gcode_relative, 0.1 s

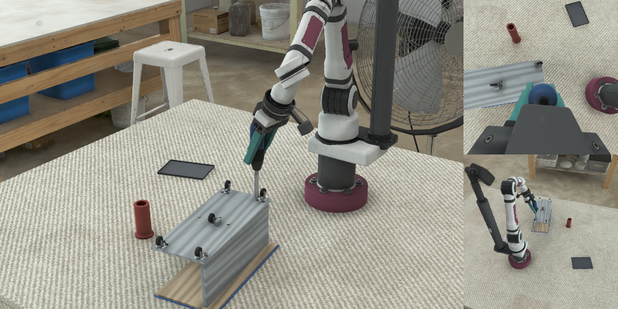R 320 -35 238, -3 -44 -90, -100 9 -1, 33. Camera 1475 824 887, -71 -57 -41, -61 79 -3

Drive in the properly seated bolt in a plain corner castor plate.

G91 G1 X0.5 Y-2.1 Z0.0 A0.9 B0.2 C0.0 S23.0
